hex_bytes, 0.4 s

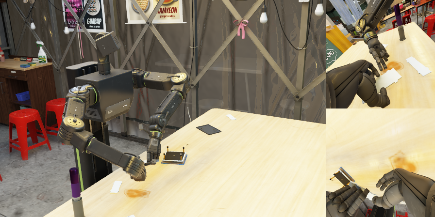R -126 733 1402, 4 0 100, 0 100 0, 22, tips 13 22 105, 20 56 106, 5 57 106, -8 34 55, -18 33 50. L -106 739 1458, -26 97 1, 0 -1 100, 18, tips 13 -19 90, 14 -62 91, 5 -37 58, -8 -34 52, -18 -34 46. Base. Camera 837, -1 31 95, 100 5 0

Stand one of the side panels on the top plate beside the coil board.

7CF81E8188118FC781BAB8008008008008008008008008008008008008008008007F68068027967FD96BCD1800800800800800800800800800800800800800800800800800800
